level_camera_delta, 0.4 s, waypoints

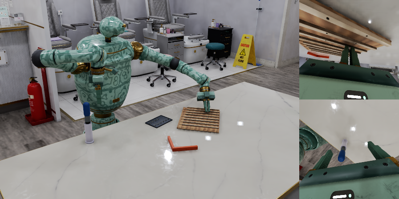R -249 534 1357, 0 100 0, 12 0 -99, 110. L 369 783 1742, 6 75 -66, 100 -3 5, 6. Base. Camera 816, 0 38 93, 100 0 0

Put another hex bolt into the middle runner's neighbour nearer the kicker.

R500500500500501500500 L500502500500500500494
